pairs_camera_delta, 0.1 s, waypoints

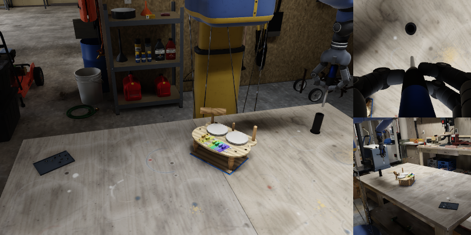R 667 -131 1267, 1 87 48, 83 26 -49, 14, tips 0 -20 158, 15 18 160, -15 15 160. Base. Camera 793, 0 -87 -50

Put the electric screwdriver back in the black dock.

position x=+22 y=+11 z=+56 rotation rx=-0.2 ry=-1.8 rz=-1.4 grip=-14 thumb thumb_x=+0 thumb_y=+17 thumb_z=-10 index index_x=+0 index_y=-16 index_z=-8 middle middle_x=+0 middle_y=-11 middle_z=-5 | base forward=+0 left=+0 turn_left=+0.0
